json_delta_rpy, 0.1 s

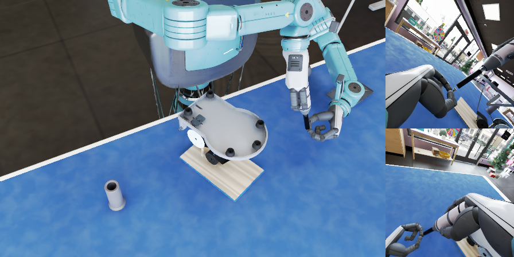R 478 78 263, 8 32 -94, 71 -68 -17, 27, tips 15 27 124, 25 70 125, 6 70 125. L 486 128 105, -22 -97 -12, -97 22 0, 0, tips 18 -40 106, 19 -53 107, 7 -45 62. Base. Camera 963 -477 980, -56 28 -78, 44 90 0

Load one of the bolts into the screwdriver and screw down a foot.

{"right": {"grip": 0.13}, "left": {"position": {"x": 0.2, "y": -1.4, "z": 2.0}}}
